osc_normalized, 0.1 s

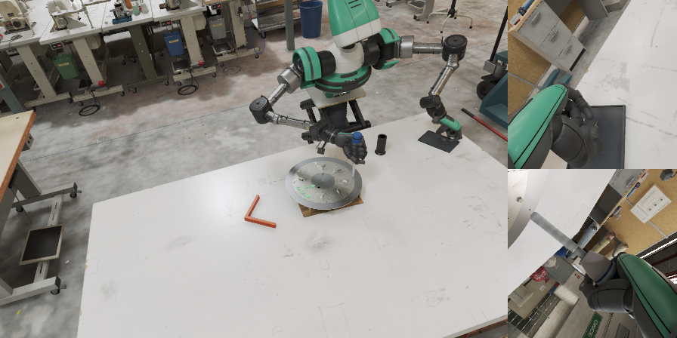R 696 -233 199, 99 -9 -7, 8 98 -16, 0, tips 35 64 103, 20 37 69, 5 36 69, -9 31 64, -22 30 62. L 546 279 17, 0 0 -100, -52 -86 0, 3, tips 18 -34 107, 18 -60 108, 6 -43 74, -10 -40 66, -21 -39 60. Base. Camera 1562 -770 1064, -75 12 -66, 26 96 -13

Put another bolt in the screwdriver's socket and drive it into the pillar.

[0.000, 0.000, 0.000, 0.000, 0.000, 0.000, 1.00, 0.000, 0.000, 0.000, 0.000, 0.000, 0.000, 0.000, 0.000, 0.000, 0.000, 0.000, 0.000, 0.000, 0.000, 0.000, -0.011, 0.000, -0.003, 0.000, -0.007, 0.186, 0.95, 0.000, 0.000, 0.000, 0.000, 0.000, 0.000, 0.000, 0.000, 0.000, 0.000, 0.000, 0.000, 0.000, 0.000, 0.000, 0.000, 0.000, 0.000]
